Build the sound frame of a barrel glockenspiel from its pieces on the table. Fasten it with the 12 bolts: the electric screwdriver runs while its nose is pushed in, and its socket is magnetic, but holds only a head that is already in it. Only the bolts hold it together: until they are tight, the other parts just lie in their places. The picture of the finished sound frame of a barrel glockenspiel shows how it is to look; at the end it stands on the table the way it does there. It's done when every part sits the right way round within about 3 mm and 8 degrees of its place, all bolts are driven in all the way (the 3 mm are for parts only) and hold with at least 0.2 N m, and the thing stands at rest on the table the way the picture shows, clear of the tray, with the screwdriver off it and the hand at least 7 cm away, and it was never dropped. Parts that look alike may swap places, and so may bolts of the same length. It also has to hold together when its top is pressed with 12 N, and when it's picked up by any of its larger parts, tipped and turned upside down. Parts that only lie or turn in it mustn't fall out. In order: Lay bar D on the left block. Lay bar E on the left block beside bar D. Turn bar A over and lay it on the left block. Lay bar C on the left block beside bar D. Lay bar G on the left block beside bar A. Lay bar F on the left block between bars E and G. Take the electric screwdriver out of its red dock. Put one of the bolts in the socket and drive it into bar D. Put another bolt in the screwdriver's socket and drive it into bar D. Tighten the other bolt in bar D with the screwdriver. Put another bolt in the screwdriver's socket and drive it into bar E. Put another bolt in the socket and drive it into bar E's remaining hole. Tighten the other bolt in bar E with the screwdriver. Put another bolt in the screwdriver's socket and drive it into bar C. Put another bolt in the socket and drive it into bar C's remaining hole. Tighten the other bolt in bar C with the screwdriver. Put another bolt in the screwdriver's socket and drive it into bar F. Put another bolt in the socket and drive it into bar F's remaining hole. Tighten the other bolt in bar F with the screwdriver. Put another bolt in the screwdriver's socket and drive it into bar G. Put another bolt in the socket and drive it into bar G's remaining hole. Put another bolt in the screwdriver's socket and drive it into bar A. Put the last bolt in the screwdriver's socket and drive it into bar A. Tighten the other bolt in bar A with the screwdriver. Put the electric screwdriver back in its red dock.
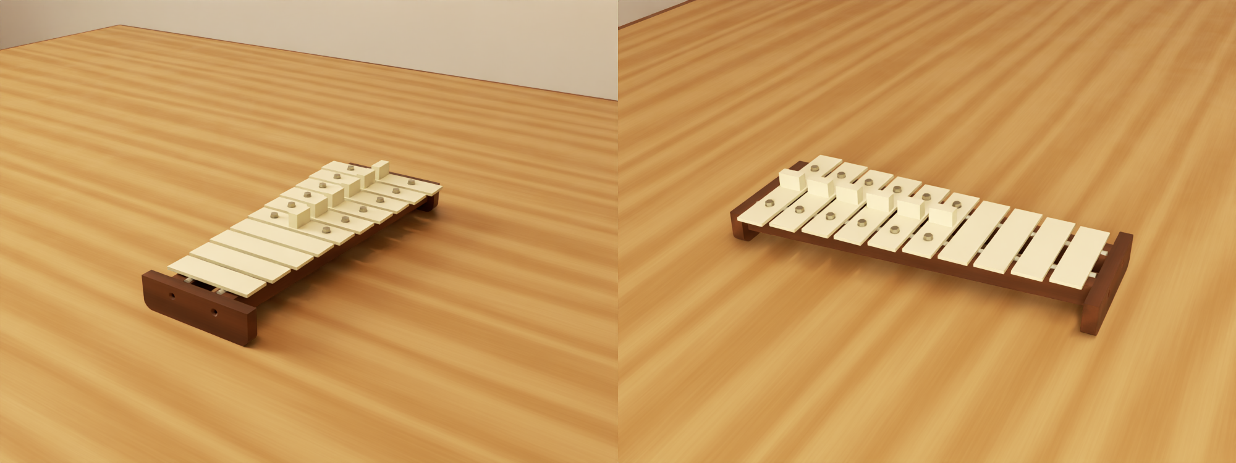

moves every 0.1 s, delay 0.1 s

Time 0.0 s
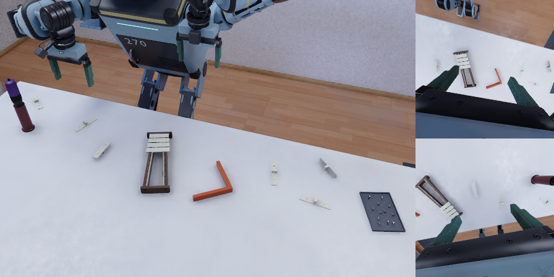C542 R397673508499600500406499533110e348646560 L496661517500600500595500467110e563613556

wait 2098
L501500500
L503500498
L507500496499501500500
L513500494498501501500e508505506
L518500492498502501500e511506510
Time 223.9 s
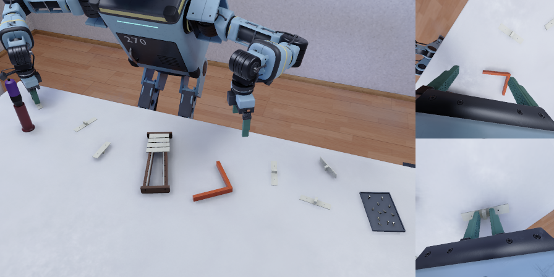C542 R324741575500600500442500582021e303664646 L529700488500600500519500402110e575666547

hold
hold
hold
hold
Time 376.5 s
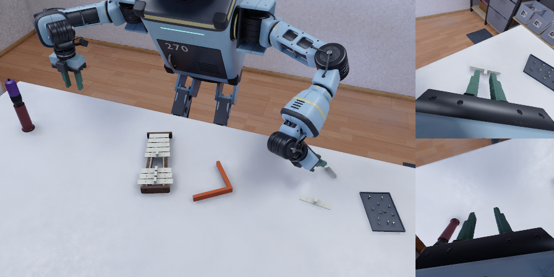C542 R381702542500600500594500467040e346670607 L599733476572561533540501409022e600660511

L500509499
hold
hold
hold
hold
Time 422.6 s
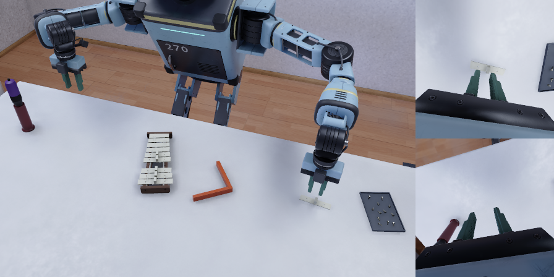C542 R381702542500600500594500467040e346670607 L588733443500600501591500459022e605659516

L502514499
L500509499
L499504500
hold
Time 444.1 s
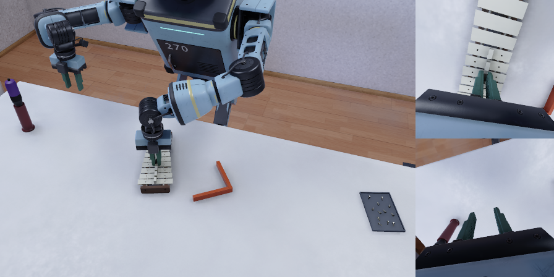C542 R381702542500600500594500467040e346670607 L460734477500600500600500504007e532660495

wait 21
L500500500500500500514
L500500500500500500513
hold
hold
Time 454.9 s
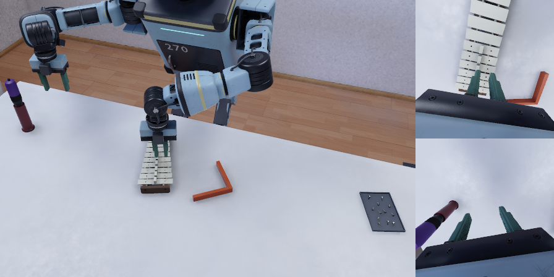C542 R364697531500600500600500503062e347665600 L469723478500600500600500504020e545652494

R460488473500474500500 L547499507
R459485473499474501500 L548498507
R460487474499475501500e508483475 L547498506e545495508
R460487474500475501500 L546497506
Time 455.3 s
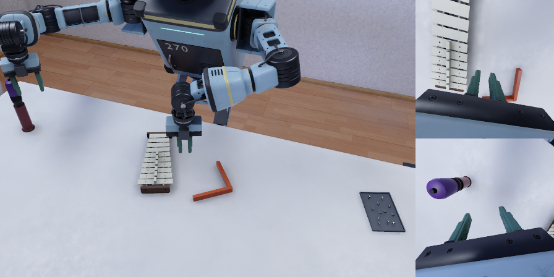C542 R347691519501600500591499542062e350659590 L490723481500600500600500504020e566651496

R462487475500475501500 L544497506
R466491478500476501500 L543500506
R469489482499477501500 L542497504
R473490488499476501500 L544497505
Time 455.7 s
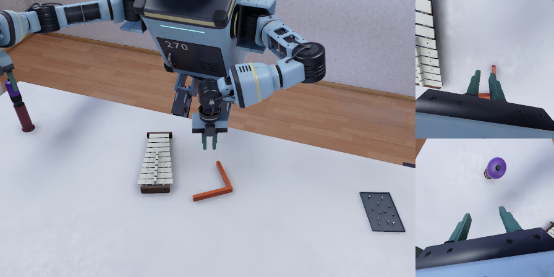C542 R331685508501600501569499572062e357651576 L509722484500600500600500504020e585651503

R478491496499475501500 L545497506
R485493505500474501500 L544498507
R492495515500474501500 L537498506
R498496525500474501500 L530498504
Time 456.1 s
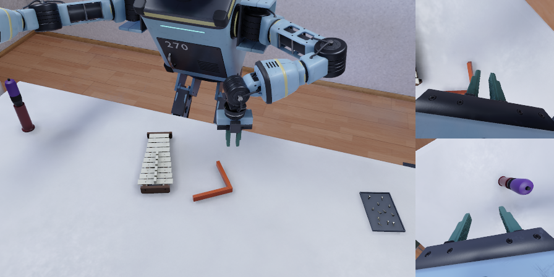C542 R323682508500600501537499593062e359648574 L528721487500600500600500504020e602652513

R504498533500475500500 L522498503
R511499539500476499500 L515498502
R514500539500479500500 L509499501
R512500533500482500500 L504500500
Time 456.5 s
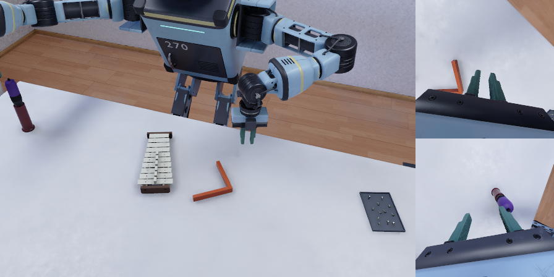C542 R326681523500600500500500600062e349652594 L537720488500600500600500504020e607653519

R509501525501486499500
R507500516501491499500
R504500509500496499500
R502500504
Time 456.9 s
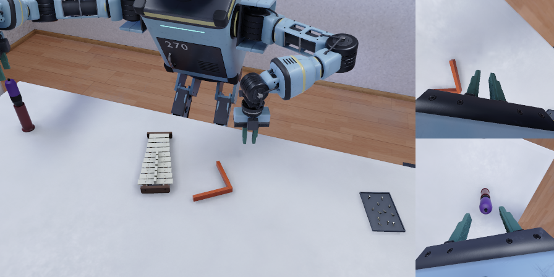C542 R329681533499600500482499598062e347653603 L538720488500600500600500504020e607653519

hold
hold
hold
R500500500500499500500
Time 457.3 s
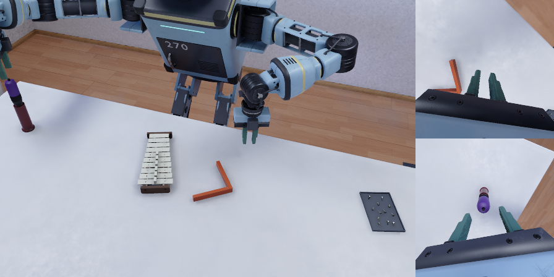C542 R330681534500600500482500598062e347653603 L538720488500600500600500504020e607653519

hold
hold
hold
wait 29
R500504500
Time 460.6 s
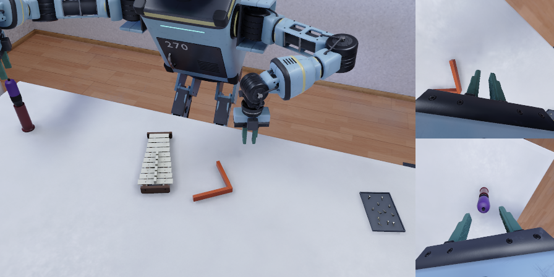C542 R330681534500600500481500598062e347653603 L538720488500600500600500504020e607653519

R500509499
R499517499
R499525499
R500531500
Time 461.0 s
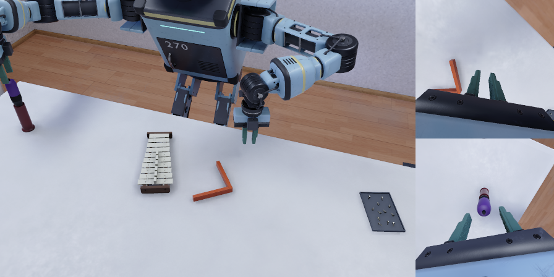C542 R329688533500600500481500598062e346656604 L538720488500600500600500504020e607653519

R500533500
R499531500
R499528499
R500522500
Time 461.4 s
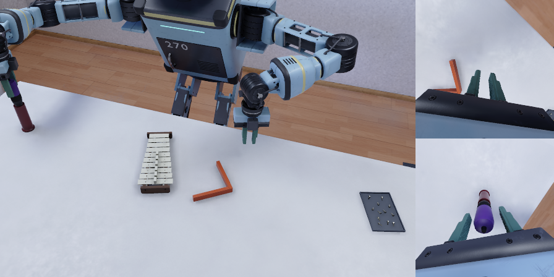C542 R329702533500600500481500598062e346660607 L538720488500600500600500504020e607653519

R500515500
R500510500
R501508500
R501505500
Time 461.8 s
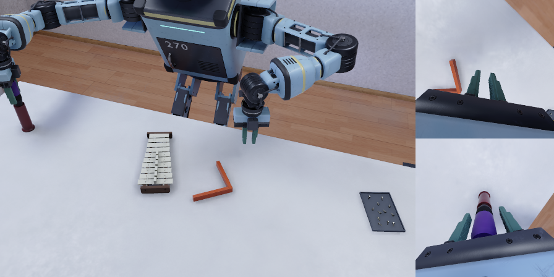C542 R329707533500600500481500598062e346662607 L538720488500600500600500504020e607653519

R500502500
R500503500501500500460
R500503500501500500460
R500503500500500500460
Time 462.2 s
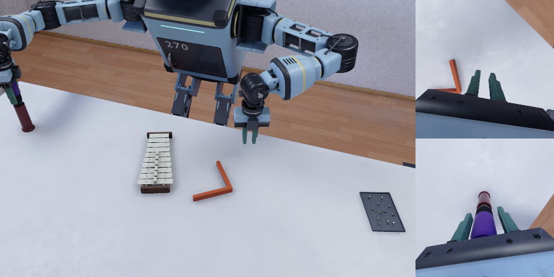C542 R329707533500600501481499598041e346662607 L538720488500600500600500504020e607653519

R500503500500500500460
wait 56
R500501501
R500497501
R500489502
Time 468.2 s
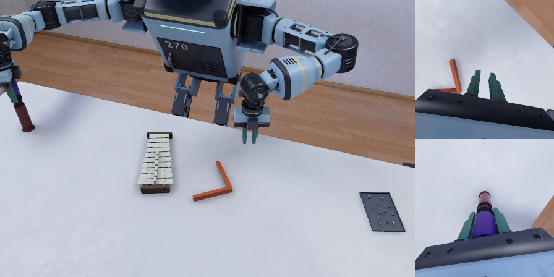C542 R329707533500600500481500598037e346662607 L538720488500600500600500504020e607653519

R500477502
R500467501
R501465500
R502465501499500502500
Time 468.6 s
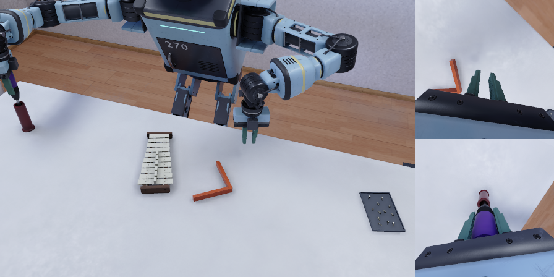C542 R329695533500600501481499598037e346659606 L538720488500600500600500504020e607653519

R504465503497500504500
R506467505495500505500
R506471505495500505500
R506475504496500505500
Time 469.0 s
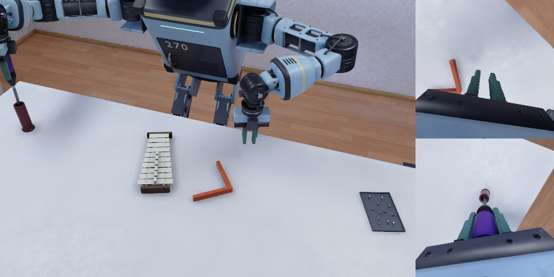C542 R331681535493600494481504598037e346655609 L538720488500600500600500504020e607653519

R506479502e500491504
R509484499499498502500
R519494492500493501500
R530505486502489500500
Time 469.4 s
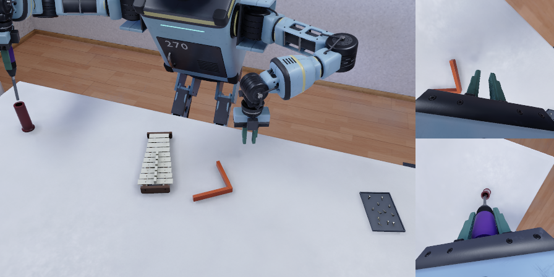C542 R336675534490599492476506597037e346653609 L538720488500600500600500504020e607653519

R539509482503487500500
R544510480502485500500
R546510479502484500500e504500478
R546510478503483499500e505495476
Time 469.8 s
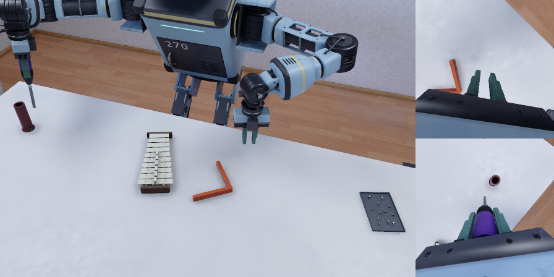C542 R355680526491599493455502589037e347654600 L538720488500600500600500504020e607653519

R546509478503484499500
R546509480502484499500
R547507481501484499500e510493473
R547505482502484499500
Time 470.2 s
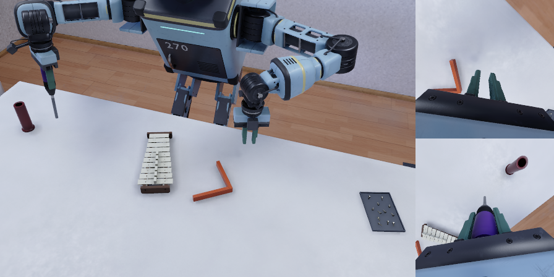C542 R376684517494600495434499575037e351652588 L538720488500600500600500504020e607653519

R547502483502484500500e514492470
R548503485502484500500e515493470 L501502500501500500500e500504500
R549497486501484499500e517486472 L500500500
R549495489502484499500 Le500502500
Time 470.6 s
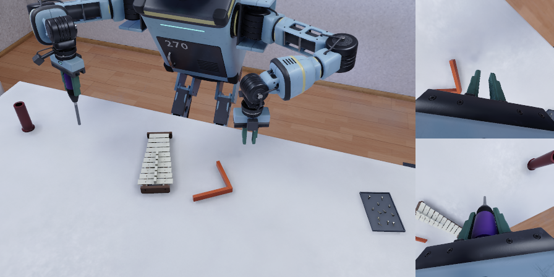C542 R397685510495600497418497557037e358648575 L538720488500600501600500504020e607653519

R550492489501484499500e521490470
R549494490502484499500 Le501503500
R550488490501484499500e526487472
R550490492501484498500e527482475
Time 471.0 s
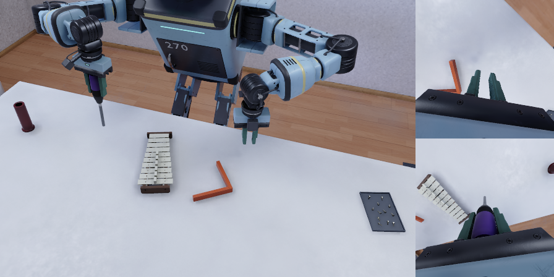C542 R419682506497600498406498535037e369644562 L538720488500600501600500504020e607653519

R548492492501484498500 Le500501500
R544493492501486499500e529491478
R536495494502488499500 Le501504500
R528491495500491499500
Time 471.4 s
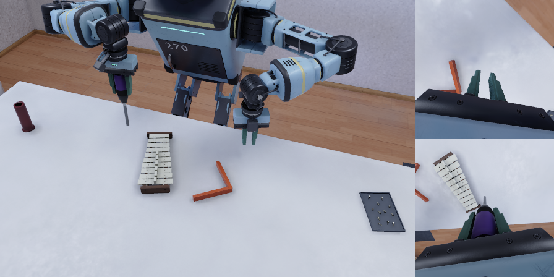C542 R438680503499600501401499514037e381639552 L538720488500600501600500504020e607654519

R519494497500494499500
R511500498501496500500
hold
R501499500
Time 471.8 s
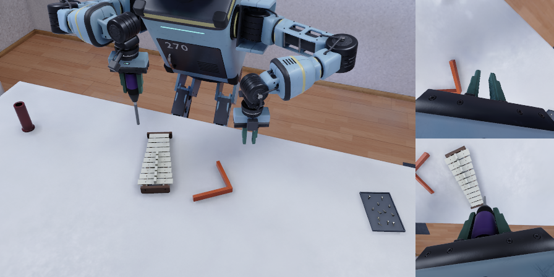C542 R444678502499600501400499507037e386638549 L538720488500600501600500504020e607653519

hold
R500499500
hold
hold
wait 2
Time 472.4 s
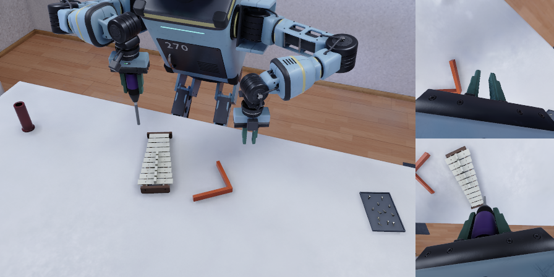C542 R444678502499600501400499507037e386638549 L538720488500600501600500504020e607653519

hold
B500501500
B500504500
B500510500
B500516500
B500522500
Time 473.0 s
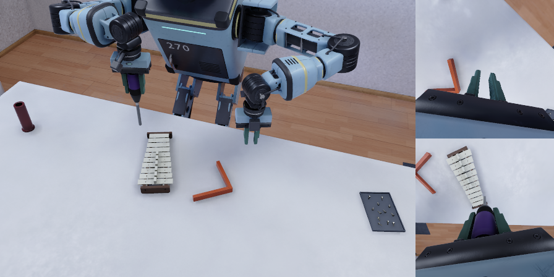C542 R448678501499600501400499507037e390638548 L541720487500600501600500504020e611653517

B500526500
B500530500
B500532500
B500534500
